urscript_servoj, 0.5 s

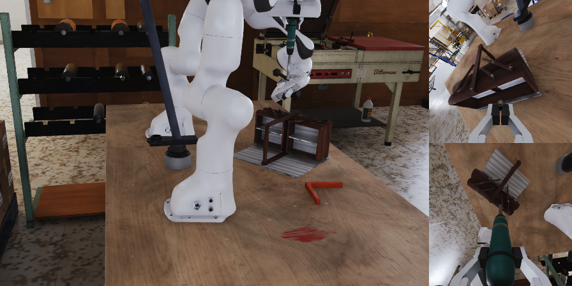R joints 25 5 24 87 -2 89 -26, 447 69 513, 0 0 -100, -97 26 -1, 30. L joints -28 26 30 117 36 88 -2, 503 214 201, -59 -70 -40, -43 70 -57, 2. Camera -231 -1581 674, 22 91 -34, 98 -22 3
servoj([0.4448, 0.0795, 0.4165, 1.5110, -0.0349, 1.5612, -0.4477]) # right
rq_move(158) # right
servoj([-0.4970, 0.4574, 0.5276, 2.0489, 0.6219, 1.5331, -0.0406]) # left
rq_move(249) # left

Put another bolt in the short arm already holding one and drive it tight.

servoj([0.4451, 0.0799, 0.4166, 1.5081, -0.0353, 1.5637, -0.4478]) # right
rq_move(254) # right
servoj([-0.4104, 0.4964, 0.5572, 2.0498, 0.8224, 1.6128, 0.5412]) # left
rq_move(255) # left
